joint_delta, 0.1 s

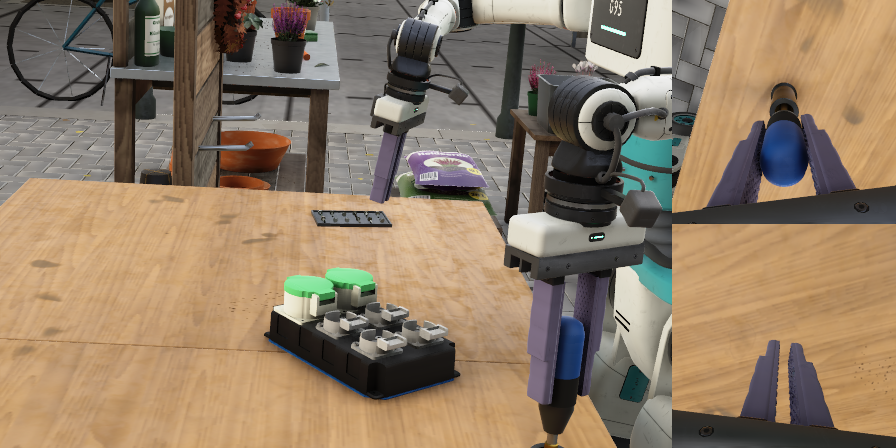R joints 83 47 -94 116 72 -86 101, 434 -202 910, 15 -8 -98, 50 87 0, 11. L joints 85 84 -90 75 90 -85 -75, 392 618 940, 0 1 -100, 91 41 0, 36. Torso joints 405. Base. Camera 740 1559 1363, -13 -95 -27, -99 12 6

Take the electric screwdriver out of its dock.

R500501500501500501500500 L537503539505484426502464 B500500500
